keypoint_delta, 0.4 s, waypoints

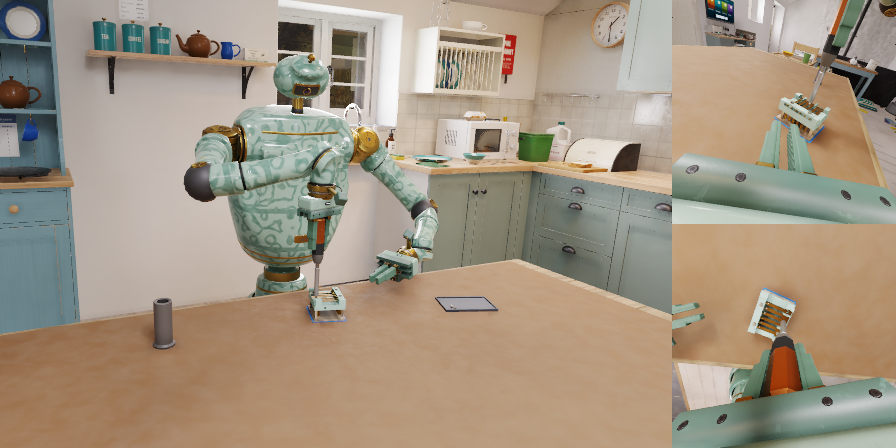R -31 359 1294, -3 100 2, -66 -1 -75, 29. L 129 471 1370, -65 21 -73, -75 0 67, 11. Base. Camera 549, 1 23 97, 100 -4 0

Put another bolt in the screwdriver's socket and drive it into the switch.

R501500503493500491506500506
